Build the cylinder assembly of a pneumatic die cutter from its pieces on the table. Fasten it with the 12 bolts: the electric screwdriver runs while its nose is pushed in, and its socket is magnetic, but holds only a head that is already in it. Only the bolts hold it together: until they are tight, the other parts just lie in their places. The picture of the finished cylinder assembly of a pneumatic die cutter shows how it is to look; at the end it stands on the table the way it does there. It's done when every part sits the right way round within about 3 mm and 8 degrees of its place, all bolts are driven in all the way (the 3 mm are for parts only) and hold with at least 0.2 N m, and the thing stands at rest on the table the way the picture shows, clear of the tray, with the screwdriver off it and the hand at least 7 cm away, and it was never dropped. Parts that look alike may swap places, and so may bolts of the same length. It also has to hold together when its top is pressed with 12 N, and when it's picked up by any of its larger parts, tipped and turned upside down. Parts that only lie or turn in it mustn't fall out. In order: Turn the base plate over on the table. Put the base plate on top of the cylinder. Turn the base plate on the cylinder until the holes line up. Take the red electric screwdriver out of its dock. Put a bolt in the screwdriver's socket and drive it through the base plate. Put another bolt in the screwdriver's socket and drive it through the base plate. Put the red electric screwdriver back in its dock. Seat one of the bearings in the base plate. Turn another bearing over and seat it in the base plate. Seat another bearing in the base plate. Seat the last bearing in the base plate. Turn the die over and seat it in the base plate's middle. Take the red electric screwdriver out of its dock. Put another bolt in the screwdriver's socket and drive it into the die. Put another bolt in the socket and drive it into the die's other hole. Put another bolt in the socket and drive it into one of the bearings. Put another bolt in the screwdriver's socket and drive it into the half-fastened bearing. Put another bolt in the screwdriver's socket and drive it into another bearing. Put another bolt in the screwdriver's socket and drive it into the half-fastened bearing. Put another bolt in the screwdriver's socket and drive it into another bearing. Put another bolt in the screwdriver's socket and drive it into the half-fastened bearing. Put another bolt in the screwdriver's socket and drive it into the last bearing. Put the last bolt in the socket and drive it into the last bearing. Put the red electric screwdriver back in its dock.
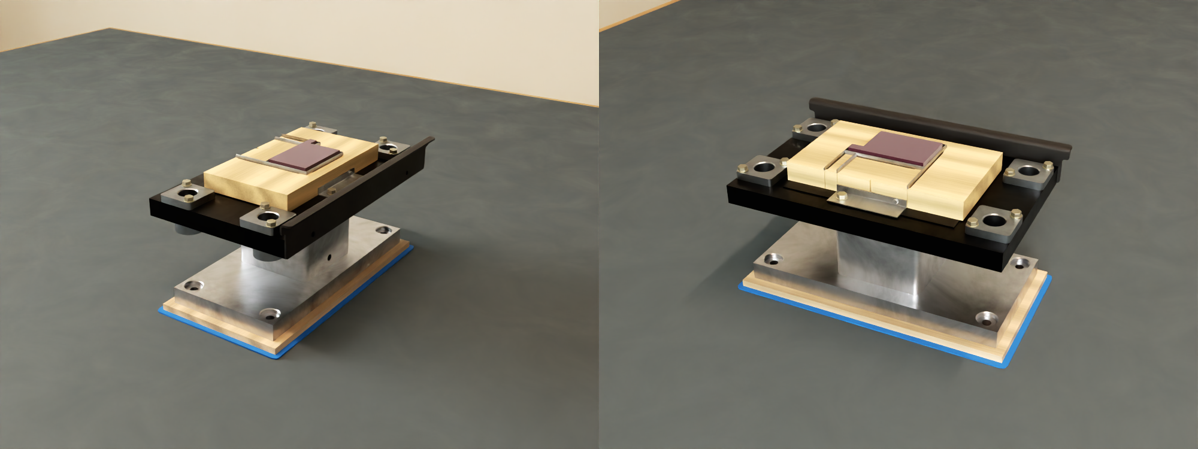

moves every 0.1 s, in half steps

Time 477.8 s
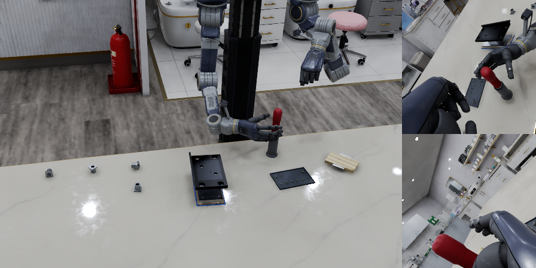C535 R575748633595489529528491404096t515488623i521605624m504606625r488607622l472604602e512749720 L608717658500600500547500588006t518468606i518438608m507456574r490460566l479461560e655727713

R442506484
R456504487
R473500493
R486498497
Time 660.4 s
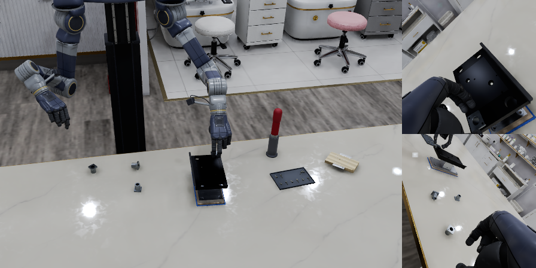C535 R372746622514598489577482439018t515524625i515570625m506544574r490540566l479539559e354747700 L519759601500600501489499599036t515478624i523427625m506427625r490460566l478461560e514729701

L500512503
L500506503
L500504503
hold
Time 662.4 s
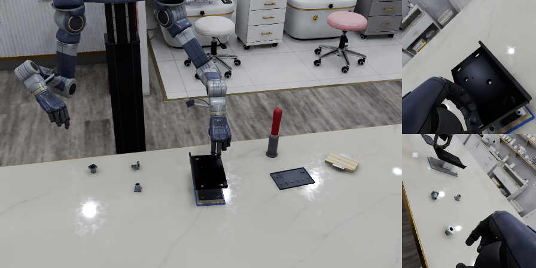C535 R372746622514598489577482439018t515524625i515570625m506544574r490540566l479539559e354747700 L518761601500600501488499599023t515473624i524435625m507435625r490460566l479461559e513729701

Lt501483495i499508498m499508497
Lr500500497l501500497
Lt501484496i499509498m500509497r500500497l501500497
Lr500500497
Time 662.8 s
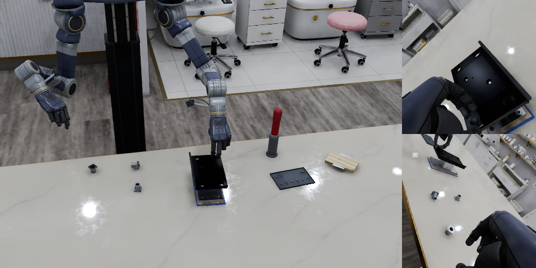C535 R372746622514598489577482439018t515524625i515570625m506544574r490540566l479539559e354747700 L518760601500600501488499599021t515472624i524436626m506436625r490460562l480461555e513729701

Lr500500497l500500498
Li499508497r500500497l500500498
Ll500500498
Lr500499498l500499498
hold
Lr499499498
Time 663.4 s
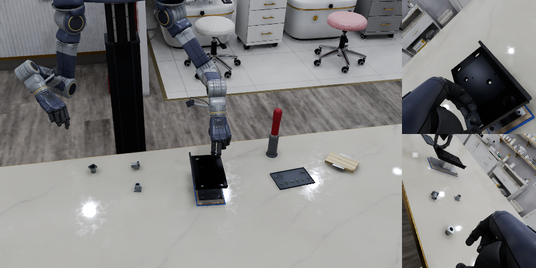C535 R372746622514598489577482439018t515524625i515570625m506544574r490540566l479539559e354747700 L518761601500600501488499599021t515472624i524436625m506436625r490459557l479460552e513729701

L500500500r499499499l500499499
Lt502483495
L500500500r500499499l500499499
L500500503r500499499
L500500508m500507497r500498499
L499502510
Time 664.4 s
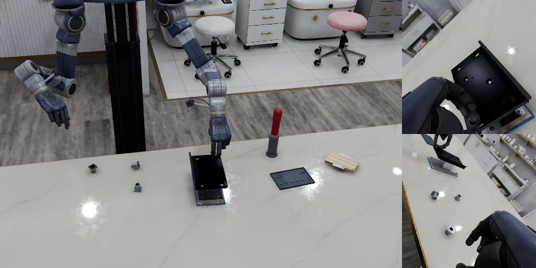C535 R372746622514598489577482439018t515524625i515570625m506544574r490540566l479539559e354747700 L518761601500600501488499599021t515471624i523435626m506435625r490457556l478459551e513730701

hold
L499502501i499509497
L496502501m500508497
L496504501i499508497
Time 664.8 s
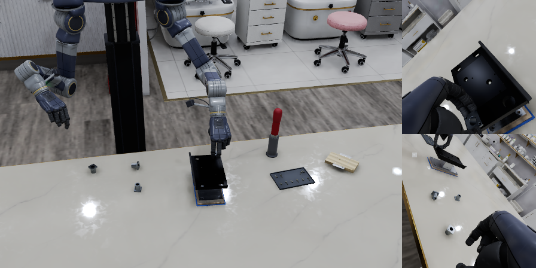C535 R372746622514598489577482439018t515524625i515570625m506544574r490540566l479539559e354747700 L518761600500600501488499599021t515472624i523436625m506436625r490457556l478459551e513729701

Lt501483495
L499502501
L501502501
hold
L501502504
L501504504
L500506503
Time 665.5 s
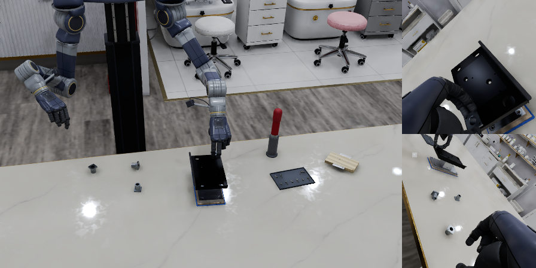C535 R372746622514598489577482439018t515524625i515570625m506544574r490540566l479539559e354747700 L518761601500600501488499599022t515472624i523436625m506436625r490457556l478459551e513730701

hold
hold
hold
hold
hold
L501504501
hold
hold
hold
hold
hold
hold
hold
hold
hold
hold
hold
hold
hold
hold
hold
hold
hold
hold
Li500507498
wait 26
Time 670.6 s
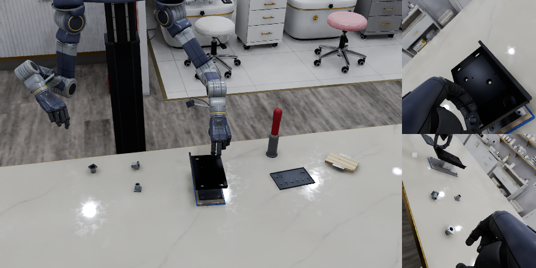C535 R372746622514598489577482439018t515524625i515570625m506544574r490540566l479539559e354747700 L518761600500600501488499599022t515473624i524436625m506436625r490457556l478459551e513730701

L500504500
L501506496
L500506494i498507498
Lt502482495
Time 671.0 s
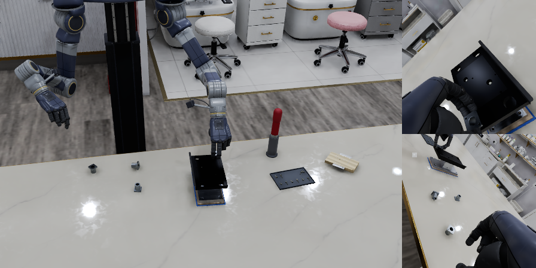C535 R372746622514598489577482439018t515524625i515570625m506544574r490540566l479539559e354747700 L519761600500600501488499599022t515474624i523437625m506437625r490457556l478459551e513729700

Lm500506498
L500504500i500505499
L500504506
L497506511
L497506511
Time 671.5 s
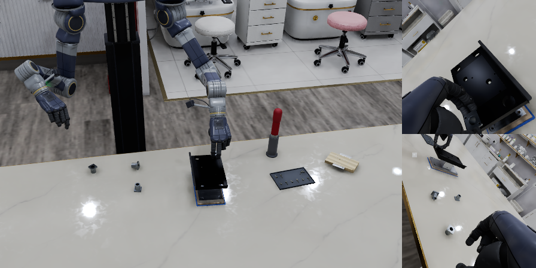C535 R372747622514598489577482439018t515524625i515570625m506544574r490540566l479539559e354747700 L518761600500600501488500599022t515472624i524436625m507436625r490457556l478459551e513730701

Li499507498
Lm499508497
hold
L501504504
L504504501
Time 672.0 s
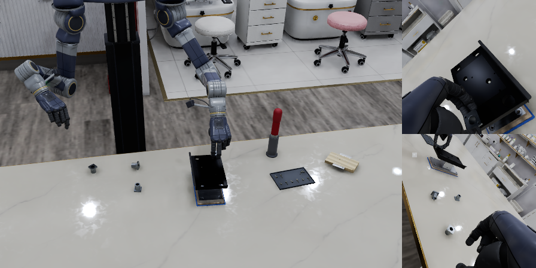C535 R372746622514598489577482439018t515524625i515570625m506544574r490540566l479539559e354747700 L519761601500600501488499599022t515472624i524435625m506435625r490457556l478459551e513730702

hold
L504504501
hold
L501504501
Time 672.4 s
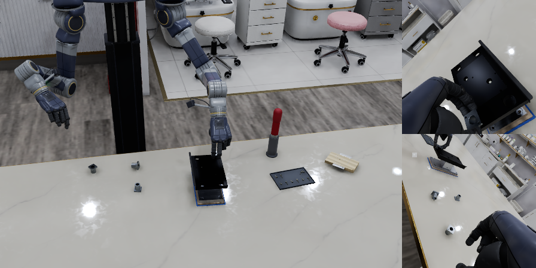C535 R372746622514598489577482439018t515524625i515570625m506544574r490540566l479539559e354747700 L519761600500600501488499599022t516472624i524435625m506436625r490457556l478459551e513730701

L497504503t501483495
L493502501
L492502500
hold
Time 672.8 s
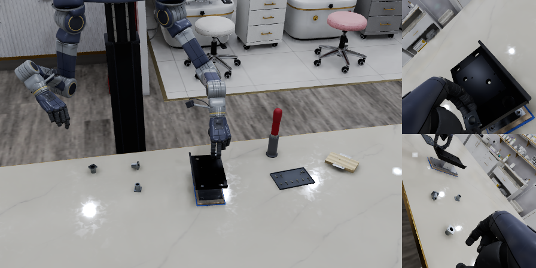C535 R372746622514598489578482439018t515524625i515570625m506544574r490540566l479539559e354747700 L518761600500600501488499599022t515472624i524436625m506436625r490457556l478459551e513730701

hold
L496502501
L500502503
L504504501
L503504503
Le507496501
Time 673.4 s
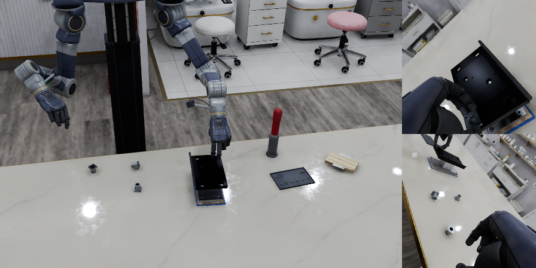C535 R372746622514598489577482439018t515524625i515570625m506544574r490540566l479539559e354747700 L518761600500600501488499599022t515472624i524436625m506436625r490457556l478459551e513730701

L500504503
hold
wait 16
Li498508498
hold
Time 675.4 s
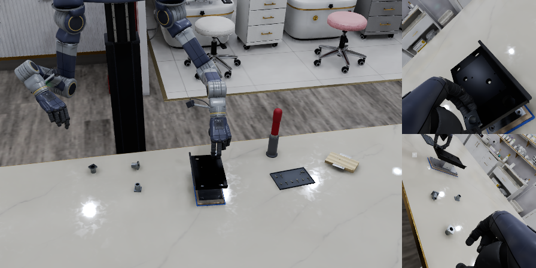C535 R372746622514598489577482439018t515524625i515570625m506544574r490540566l479539559e354747700 L518761600500600501488499599022t515472624i524436625m506436625r490457556l478459551e514729701

L500502503
hold
hold
hold
hold
hold
Lt501483495
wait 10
Li500508498
hold
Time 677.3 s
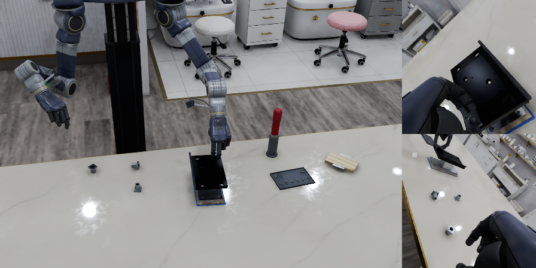C535 R372746622514598489577482439018t515524625i515570625m506544574r490540566l479539559e354747700 L518761600500600501488499599022t515472624i523435625m506436625r490457556l478459551e514729701

hold
hold
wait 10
L500504500508500500500
L501504496518500501500
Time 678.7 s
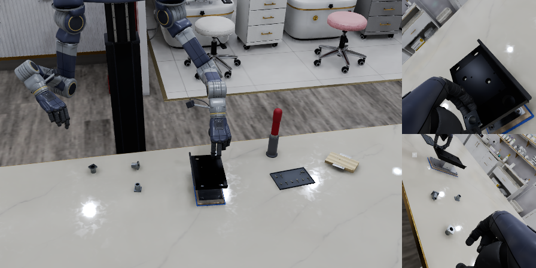C535 R372746622514598489577482439018t515524625i515570625m506544574r490540566l479539559e354747700 L518762600500600505488495599022t515472624i524435625m506435625r490457556l478459551e514728700

L501504496520500503500
L500500497517500503500
L500500503500500500500
L497498508480500497500m500507498
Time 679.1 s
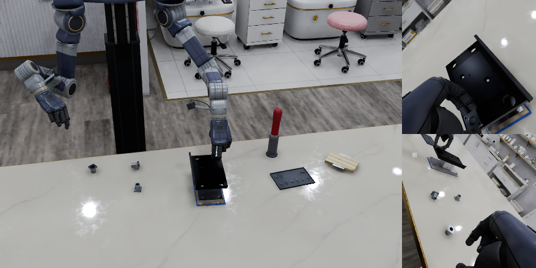C535 R372747622514598489578482439018t515524625i515570625m506544574r490540566l479539559e354747700 L519762600499600510488490599022t515473624i524436625m506436625r490457556l478459551e515725696

L499498513467500496500
L497498514467500496500
L497496511475500494500m500508497
L496496507487500493500i498509497
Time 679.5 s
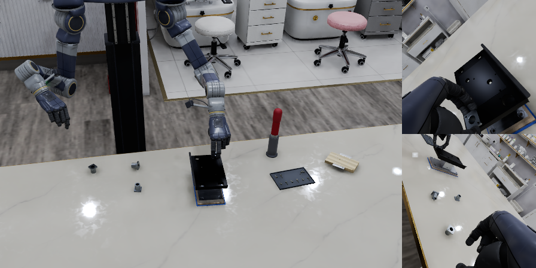C535 R372746622514598489577482439018t515524625i515570625m506544574r490540566l479539559e354747700 L518762601503599489488511599022t514471624i524434626m507434626r490457556l478459551e511734707

L494498500506500489500i498510497m500510496
L494498497520498486500
L497498497520498497500m499510496
L501498499511500511500
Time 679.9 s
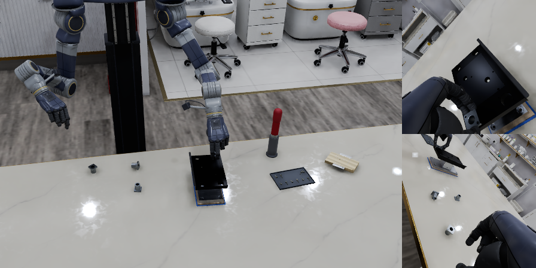C535 R372746622514598489577482439018t515524625i515570625m506544574r490540566l479539559e354747700 L518762601507600500488501599021t514471624i523435625m507434626r490457556l478459551e512731703

L507498501504500521500
L508498503500500528500t503484495
hold
L499498501500500497500
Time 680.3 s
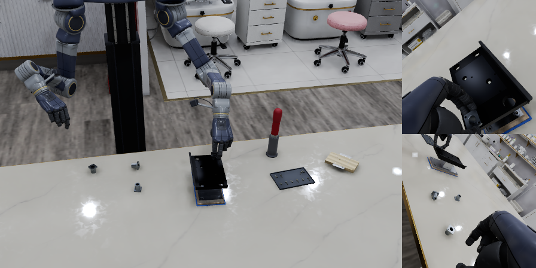C535 R372746622514598489577482439018t515524625i515570625m506544574r490540566l479539559e354747700 L519762601493600501488498599022t515471624i523435625m507435626r490457556l478459551e513730701

L496498501500500489500
L496500501500500489500
hold
L499500501500500497500
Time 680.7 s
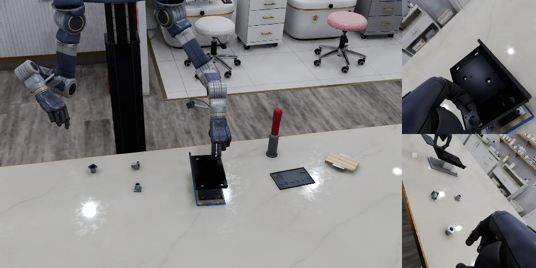C535 R372746622514598489577482439018t515524625i515570625m506544574r490540566l479539559e354747700 L519762600500600501488499599022t515471624i523435625m507435626r490457556l478459551e513730701

hold
L499498501
hold
hold
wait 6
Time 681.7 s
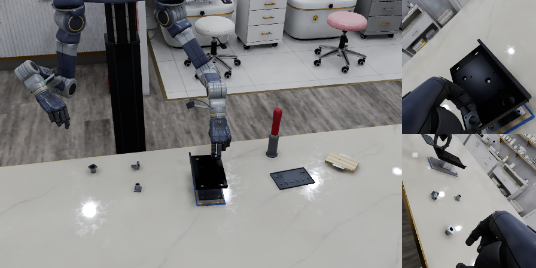C535 R372746622514598489577482439018t515524625i515570625m506544574r490540566l479539559e354747700 L519762600500600501488499599022t515472624i523435625m507435626r490457556l478459551e513730701

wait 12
Lt501484495
hold
hold
hold
hold
Li499509497
hold
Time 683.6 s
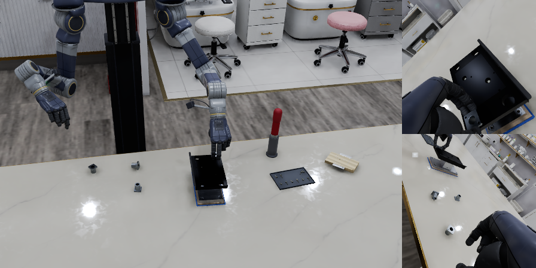C535 R372746622514598489577482439018t515524625i515570625m506544574r490540566l479539559e354747700 L518762600500600501488499599022t515472624i523435625m507435626r490457556l478459551e513730701

hold
Lt502484495i499508498
hold
hold
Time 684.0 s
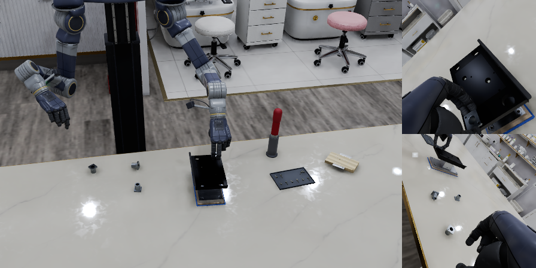C535 R372746622514598489577482439018t515524625i515570625m506544574r490540566l479539559e354747700 L518762600500600501488499599022t515472624i523435625m507435626r490457556l478459551e513730701

hold
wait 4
Lm499509496
hold
hold
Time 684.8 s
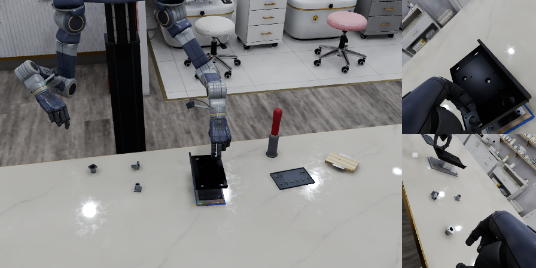C535 R372746622514598489577482439018t515524625i515570625m506544574r490540566l479539559e354747700 L518762600500600501488499599022t515472624i523435625m506436625r490457556l478459551e513730701

hold
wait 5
Lt501489498i500506499m500506498
Lt500498500i500501500m500501500
Lt500501500i500499500m500499500
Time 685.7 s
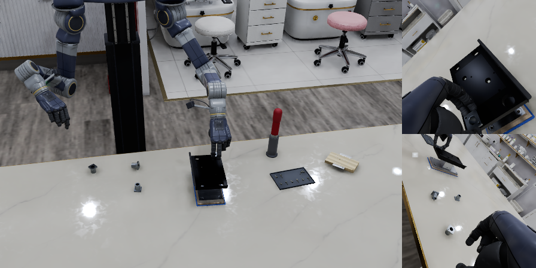C535 R372746622514598489577482439018t515524625i515570625m506544574r490540566l479539559e354747700 L518762600500600501488499599023t515473624i523435626m506435626r490457556l478459551e513730701

Lt500502500i500497500m500497500
Lt500503500i500496500m500497500
Lt500503500i500495500m500496500
Lm500496500r500501503l500501502
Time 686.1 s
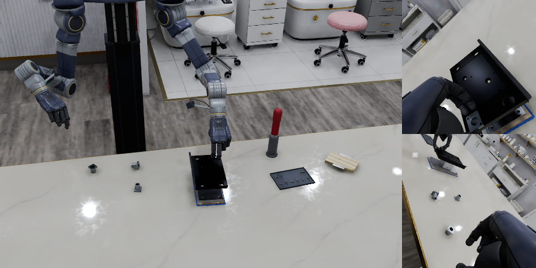C535 R372746622514598489577482439018t515524625i515570625m506544574r490540566l479539559e354747700 L518762600500600501488499599031t515476624i523431626m506431626r490457556l479459551e513730701

Li500497500r500502504l500501503
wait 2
Li500499500
hold
L499496501t500504500i500495500m500496500r500500502l500501502
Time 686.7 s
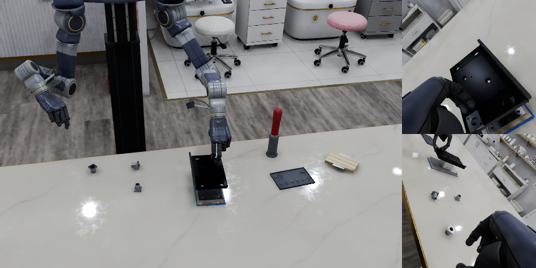C535 R372746622514598489577482439018t515524625i515570625m506544574r490540566l479539559e354747700 L518762600500600501488499599034t515477624i523428625m506429625r490458560l479460554e513730701

L499492501i500494500r500501504l500501504
L499484501t500504500i500496500r500501505l500501504
L499472501i501500500l500500503e511488494
L499466501r500500502l500500502
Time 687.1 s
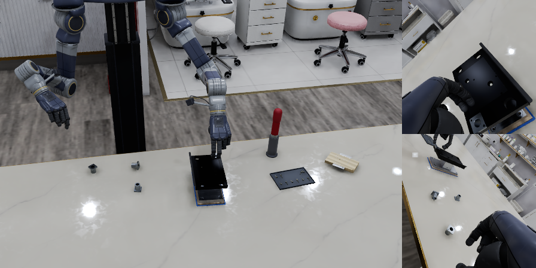C535 R372746622514598489577482439018t515524625i515570625m506544574r490540566l479539559e354747700 L518758600500600501488499599042t515481624i524424626m506425626r490460565l479461558e514729701

L500472503i500501500r500500501
L500482503r500500501
L500490503
hold
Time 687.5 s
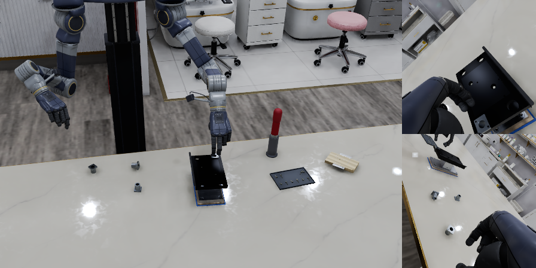C535 R372746622514598489577482439018t515524625i515570625m506544574r490540566l479539559e354747700 L518755600500600501488499599042t515482624i524424626m506425626r490459566l479461559e515728700

hold
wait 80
L499490501
L499482501
L499474501
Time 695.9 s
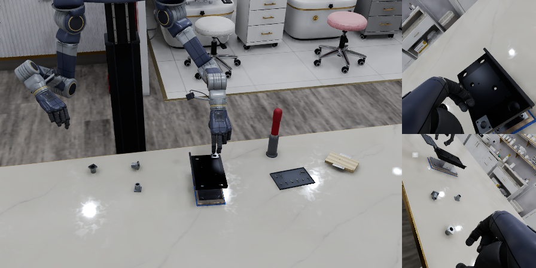C535 R372746622514598489577482439018t515524625i515570625m506544574r490540566l479539559e354747700 L518752600500600501488499599042t515482624i524424626m506425626r490459566l479461559e515727700

L500470503
L500472503
L500480503
L499488501
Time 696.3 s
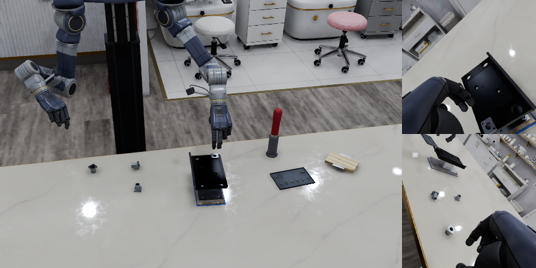C535 R372746622514598489577482439018t515524625i515570625m506544574r490540566l479539559e354747700 L518748601500600501488499599042t515482624i524424626m506425626r490459566l479461559e516725698

hold
hold
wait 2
B501501500
B508508500
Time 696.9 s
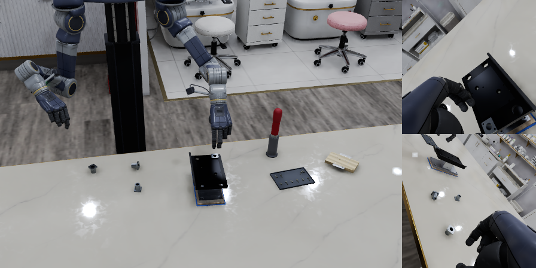C535 R372746622514598489577482439018t515524625i515570625m506544574r490540566l479539559e354747700 L518747600500600501488499599042t515482624i524424626m506425626r490459566l479461559e517725698

L501500501 B518519499
B527529499
B531532499
B529530499
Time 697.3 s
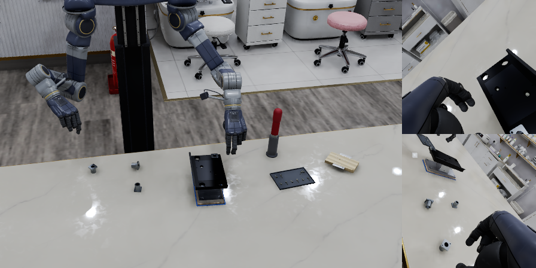C535 R387747612513598489577483439018t515524625i515569625m506544574r490540566l479539559e366747692 L534748591500600501488499599042t515482624i524424626m506425626r490459566l479461559e529725690

B520522500
B509509500
hold
hold
